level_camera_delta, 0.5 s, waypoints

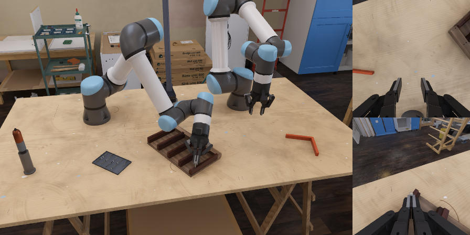R 95 790 938, -16 64 -75, -98 0 22, 2. L 379 666 1139, 0 100 0, -100 0 6, 40. Camera 1615, 1 53 85, 100 -1 0

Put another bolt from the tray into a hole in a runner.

R500490505500500500511 L500500500500500500500
